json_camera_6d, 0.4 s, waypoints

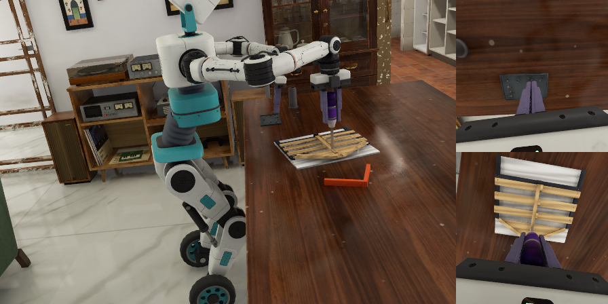R 368 -119 1563, 12 92 36, 97 -18 14, 35. L 224 -194 2038, -3 93 36, 8 36 -93, 2. Base. Camera 663, -13 -92 -37
{"right": {"position": [0.368, -0.119, 1.563], "rotation": [-0.197, -0.336, 0.921, 0.973, -0.184, 0.141], "gripper": 0.035}, "left": {"position": [0.224, -0.194, 2.038], "rotation": [0.996, -0.003, 0.085, 0.080, 0.363, -0.928], "gripper": 0.002}, "base": [0.000, 0.000, 0.000]}

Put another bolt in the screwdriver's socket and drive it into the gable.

{"right": {"position": [0.369, -0.113, 1.565], "rotation": [-0.196, -0.338, 0.921, 0.973, -0.186, 0.139], "gripper": 0.000}, "left": {"position": [0.232, -0.195, 2.014], "rotation": [0.674, -0.076, 0.735, 0.735, 0.161, -0.658], "gripper": 0.000}, "base": [0.000, 0.000, 0.000]}
